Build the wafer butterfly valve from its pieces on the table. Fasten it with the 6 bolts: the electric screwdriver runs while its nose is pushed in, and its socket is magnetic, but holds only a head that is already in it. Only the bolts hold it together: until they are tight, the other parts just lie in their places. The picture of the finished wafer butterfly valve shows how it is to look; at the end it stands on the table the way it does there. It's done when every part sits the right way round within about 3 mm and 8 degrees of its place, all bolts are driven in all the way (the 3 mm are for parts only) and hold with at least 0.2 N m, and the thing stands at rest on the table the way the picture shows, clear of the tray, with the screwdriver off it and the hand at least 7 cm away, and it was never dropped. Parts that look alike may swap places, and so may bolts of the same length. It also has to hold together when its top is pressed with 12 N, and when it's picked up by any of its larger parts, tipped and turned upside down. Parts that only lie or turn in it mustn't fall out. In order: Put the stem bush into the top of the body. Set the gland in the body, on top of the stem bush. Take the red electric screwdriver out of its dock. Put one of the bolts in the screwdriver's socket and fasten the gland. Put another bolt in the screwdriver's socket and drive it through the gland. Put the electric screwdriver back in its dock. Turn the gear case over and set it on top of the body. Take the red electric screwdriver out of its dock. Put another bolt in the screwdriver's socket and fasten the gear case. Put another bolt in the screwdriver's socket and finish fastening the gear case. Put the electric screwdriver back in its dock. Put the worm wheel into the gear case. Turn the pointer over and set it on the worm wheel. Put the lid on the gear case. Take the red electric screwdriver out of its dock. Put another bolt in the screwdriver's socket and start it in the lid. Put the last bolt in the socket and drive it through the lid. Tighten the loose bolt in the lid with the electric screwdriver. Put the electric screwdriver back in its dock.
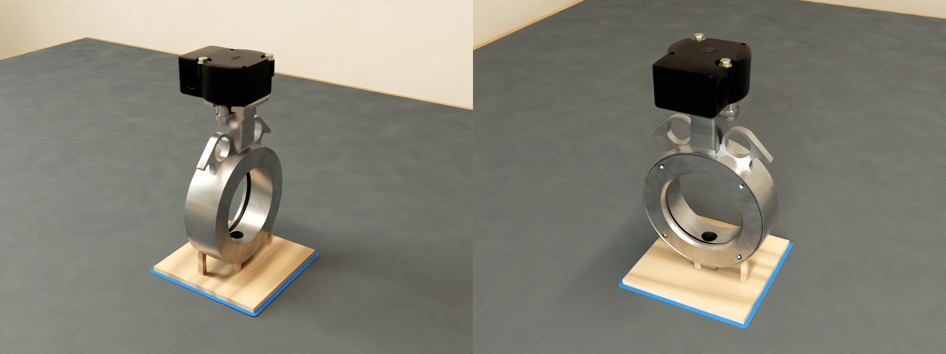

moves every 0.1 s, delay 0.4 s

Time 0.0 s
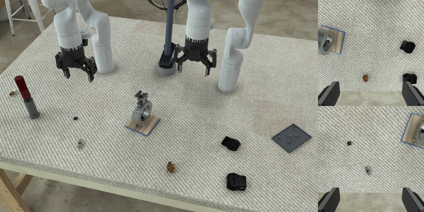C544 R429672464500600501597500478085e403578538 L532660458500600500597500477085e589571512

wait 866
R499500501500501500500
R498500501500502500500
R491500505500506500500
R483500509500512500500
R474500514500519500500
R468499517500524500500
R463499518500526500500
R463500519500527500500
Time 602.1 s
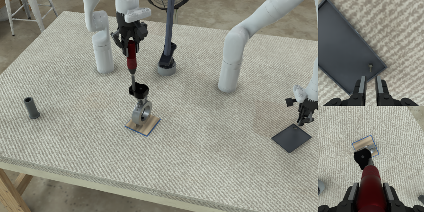C544 R476646472501600497420499440035e439573543 L655732465500600499510501599013e642587508

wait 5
R500502500
R500501500
R499501500
R499501501
hold
R499501501
hold
hold
hold
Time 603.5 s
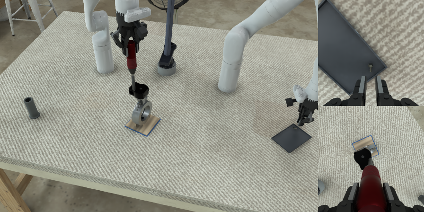C544 R476646473501600497420499440035e439573544 L655732465500600499510501599013e642587508

hold
hold
hold
R500500499
R501500499
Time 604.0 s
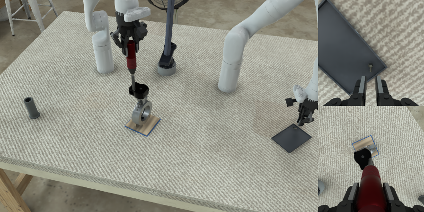C544 R476646473501600497420499440035e438573544 L655732465500600499510501599013e642587508

R500500499
hold
R499500500
hold
R499500501
hold
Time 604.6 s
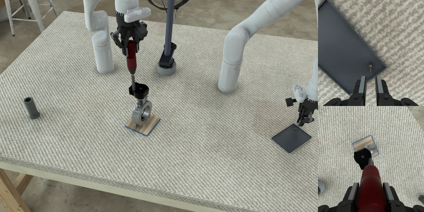C544 R476646472501600497420499440035e439573543 L655732465500600499510501599013e642587508

hold
hold
hold
hold
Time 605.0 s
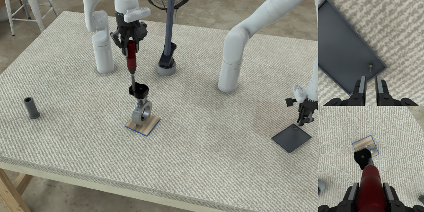C544 R476646473501600497420499440035e439573543 L655732465500600499510501599013e642587508

R500501500
R500502499
R501503499
hold
R501503500
R501504500
hold
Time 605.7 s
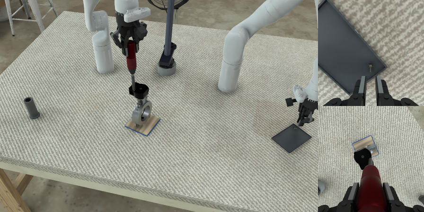C544 R476646472501600497420499440035e439573543 L655732465500600499510501599013e642587508

hold
hold
hold
R500504499
